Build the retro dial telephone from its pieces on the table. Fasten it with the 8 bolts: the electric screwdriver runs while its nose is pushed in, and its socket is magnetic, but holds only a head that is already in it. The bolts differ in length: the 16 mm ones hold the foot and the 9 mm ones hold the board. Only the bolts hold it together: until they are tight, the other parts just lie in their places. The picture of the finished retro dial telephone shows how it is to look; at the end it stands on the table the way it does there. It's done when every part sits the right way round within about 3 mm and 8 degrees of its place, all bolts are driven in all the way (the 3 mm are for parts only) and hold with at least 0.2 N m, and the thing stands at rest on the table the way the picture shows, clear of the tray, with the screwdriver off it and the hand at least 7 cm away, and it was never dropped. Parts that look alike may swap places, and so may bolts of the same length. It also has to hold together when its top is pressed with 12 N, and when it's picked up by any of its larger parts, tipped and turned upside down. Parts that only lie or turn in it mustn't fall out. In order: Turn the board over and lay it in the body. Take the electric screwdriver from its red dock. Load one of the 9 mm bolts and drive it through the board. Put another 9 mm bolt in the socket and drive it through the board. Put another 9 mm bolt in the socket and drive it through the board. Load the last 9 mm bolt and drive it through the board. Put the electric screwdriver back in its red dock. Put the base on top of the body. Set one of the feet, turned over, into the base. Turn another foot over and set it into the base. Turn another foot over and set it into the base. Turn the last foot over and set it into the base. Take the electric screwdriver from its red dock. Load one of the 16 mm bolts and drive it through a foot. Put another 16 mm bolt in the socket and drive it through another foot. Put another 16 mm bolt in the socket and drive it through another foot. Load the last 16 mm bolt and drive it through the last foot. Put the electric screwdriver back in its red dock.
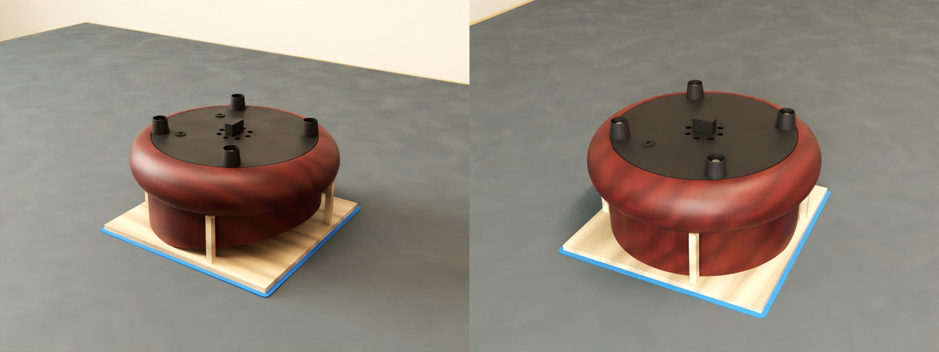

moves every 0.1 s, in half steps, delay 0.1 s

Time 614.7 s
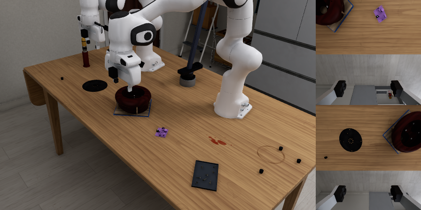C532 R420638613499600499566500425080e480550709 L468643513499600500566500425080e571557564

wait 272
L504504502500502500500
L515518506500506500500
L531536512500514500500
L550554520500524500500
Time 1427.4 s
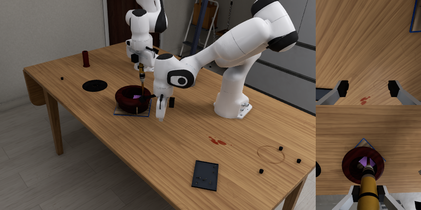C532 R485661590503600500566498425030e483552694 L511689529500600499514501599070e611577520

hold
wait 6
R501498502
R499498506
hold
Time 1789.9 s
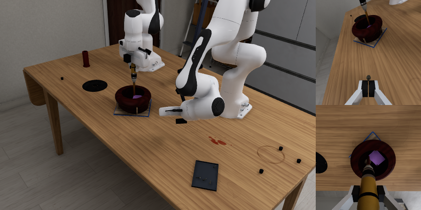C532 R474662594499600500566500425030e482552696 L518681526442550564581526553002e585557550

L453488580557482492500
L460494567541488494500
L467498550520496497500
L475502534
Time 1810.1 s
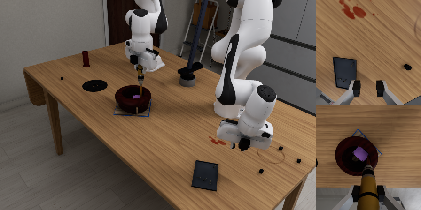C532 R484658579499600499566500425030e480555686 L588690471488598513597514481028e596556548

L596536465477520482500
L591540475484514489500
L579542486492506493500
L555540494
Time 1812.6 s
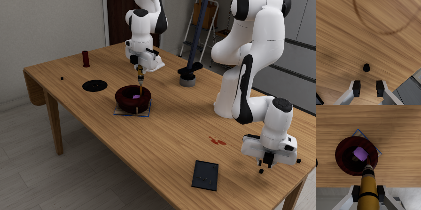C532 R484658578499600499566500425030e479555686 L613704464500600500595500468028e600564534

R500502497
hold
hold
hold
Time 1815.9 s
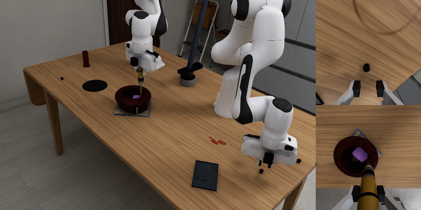C532 R484660578499600499566500425030e479555685 L613704464500600500595500468028e600564534

R499500496
R502500496
hold
R501498502
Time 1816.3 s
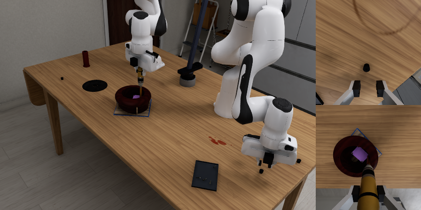C532 R484660578499600499566500425030e479556684 L613704464500600500595500468028e600564534

R500498503
R500500503
hold
hold
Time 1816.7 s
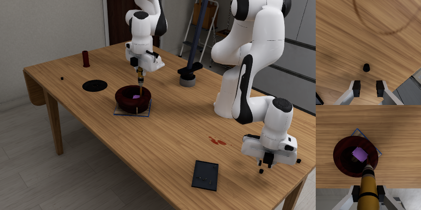C532 R484660578499600499566500425030e479555685 L613704464500600500595500468028e600564534

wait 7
R499500498
R498500497
hold
R503498498
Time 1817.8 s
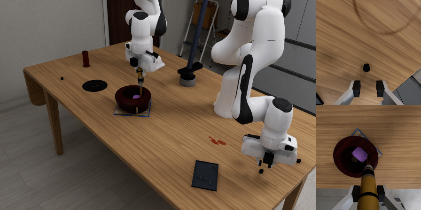C532 R484661578499600500566500425030e479556684 L613704464500600500595500468028e600564534

R506500501
R505500504
R501500504
R498500504
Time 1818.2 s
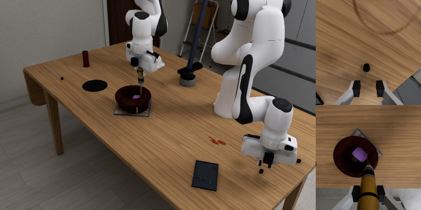C532 R484660578498600499566500425030e479556684 L613704464500600500595500468028e600564534

R496500501
R496500498
R498500497
R502500496
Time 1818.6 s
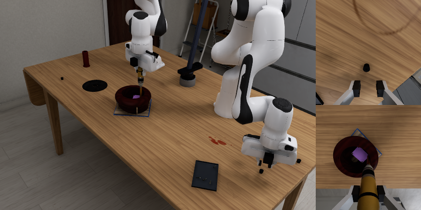C532 R484661578500600499566499425030e479555685 L613704464500600500595500468028e600564534

R503502498
R504500502
hold
R500500503
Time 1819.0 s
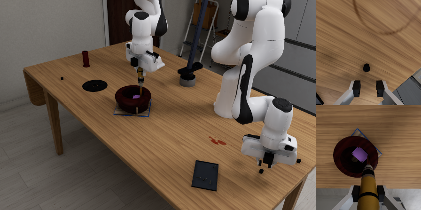C532 R484661578499600499566500425030e479556684 L613704464500600500595500468028e600564534

R498500501
R497500500
hold
hold
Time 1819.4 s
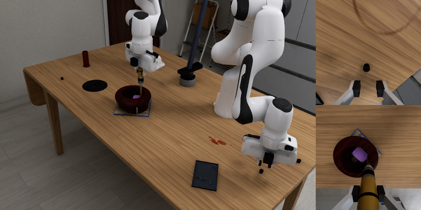C532 R484661578499600499566500425030e479555685 L613704464500600500595500468028e600564534

R500500500
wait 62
R500502500
R500506500
R500508500
R500510500
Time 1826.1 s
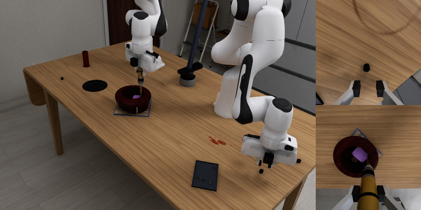C532 R484661578499600499566500425030e479556684 L613704464500600500595500468028e600564534

hold
R500508500
hold
hold
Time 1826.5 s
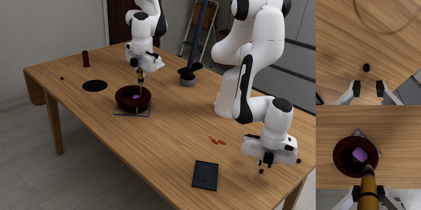C532 R484661578499600499566500425030e479556684 L613704464500600500595500468028e600564534

hold
R501508502
hold
hold
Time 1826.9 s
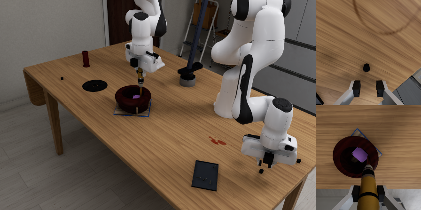C532 R484661578499600499566500425030e479556684 L613704464500600500595500468028e600564534

R500508500
L498512504
L496528508
R500508500 L496536511
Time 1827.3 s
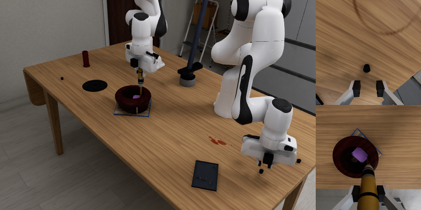C532 R484662578499600499566500425030e479556684 L613705464500600500595500468028e600564533

R500510500 L498530507
L498522501
L500516500
L502512499
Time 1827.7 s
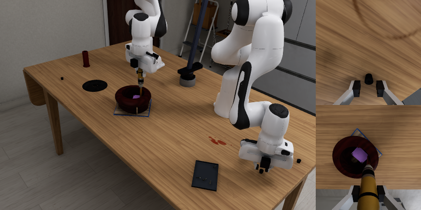C532 R484662578499600499566500425030e479556684 L612711465500600500595500468028e600567529

R501508502 L502510499
L500506500
hold
R500508500
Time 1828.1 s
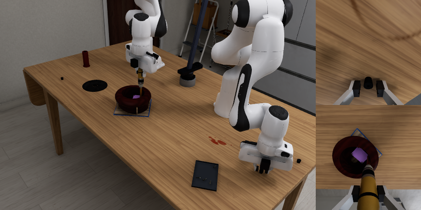C532 R484662578499600499566500425030e479556684 L612713465500600500595500468028e600569527

hold
hold
hold
R501508502 L500500500500500500495
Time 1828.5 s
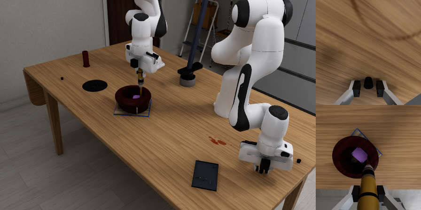C532 R484662578499600499566500425030e479556683 L612713465500600500595500468028e600569527

hold
hold
R500508500 L500502500500500500495
hold
